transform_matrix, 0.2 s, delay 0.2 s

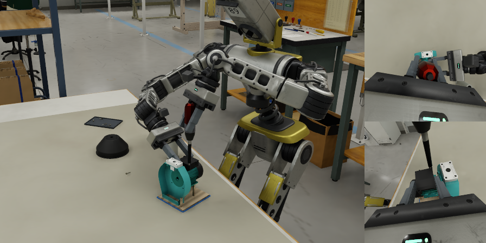R 498 74 129, -5 84 -54, 100 6 0, 46. L 525 117 261, 46 -12 -88, -27 -96 -1, 30. Base. Camera 1278 920 724, -62 -68 -38, -74 67 1
right matrix: -0.037 0.998 -0.053 0.498 0.542 0.064 0.838 0.074 0.840 0.003 -0.543 0.129; gripper: 0.046
left matrix: 0.846 -0.266 0.462 0.525 -0.236 -0.964 -0.122 0.117 0.477 -0.006 -0.879 0.261; gripper: 0.030
base: 0.000 0.000 0.000

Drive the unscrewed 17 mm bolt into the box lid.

right matrix: -0.038 0.998 -0.053 0.498 0.541 0.065 0.838 0.074 0.840 0.003 -0.543 0.129; gripper: 0.042
left matrix: 0.845 -0.265 0.464 0.525 -0.236 -0.964 -0.121 0.117 0.480 -0.007 -0.878 0.255; gripper: 0.000
